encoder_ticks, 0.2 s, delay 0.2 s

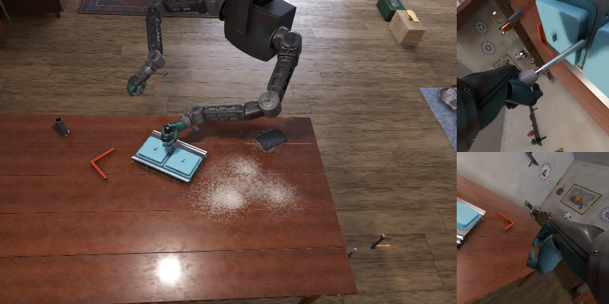R joints 70 62 -93 110 7 -49 87, 619 -260 146, 42 0 -91, 91 0 42, 3, tips 17 34 107, 18 60 108, 7 43 74, -10 41 66. L joints 66 25 -94 79 -28 -52 19, 739 106 175, 85 52 -5, -51 86 5, 0, tips 36 -62 103, 20 -34 72, 5 -33 71, -9 -30 66. Torso joints 415. Base. Camera 1326 870 1419, -49 -34 -80, -66 75 8
2841,2748,990,3302,2127,1495,3034,3,17,34,107,18,60,108,7,43,74,-10,41,66,2800,2338,977,2952,1729,1454,2259,0,36,-62,103,20,-34,72,5,-33,71,-9,-30,66,415,0,0,2048

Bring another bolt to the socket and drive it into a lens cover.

2841,2748,990,3301,2127,1496,3034,2,17,34,107,18,60,108,7,43,74,-10,40,66,2798,2338,979,2954,1732,1454,2260,0,34,-64,102,21,-44,57,5,-44,59,-10,-40,52,415,0,0,2048
